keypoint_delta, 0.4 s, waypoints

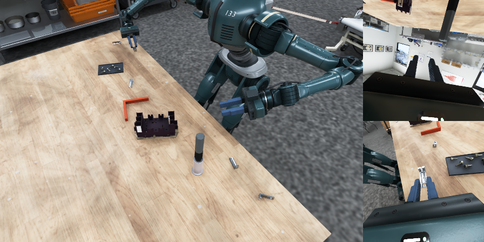R -298 818 1359, 28 50 -82, -94 0 -33, 17. L 142 594 587, -97 25 -5, 5 0 -100, 28. Base. Camera 1654, 0 75 67, 100 0 0

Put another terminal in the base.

R500500500484500495516500506 L500499499501502501501502502 B500504500
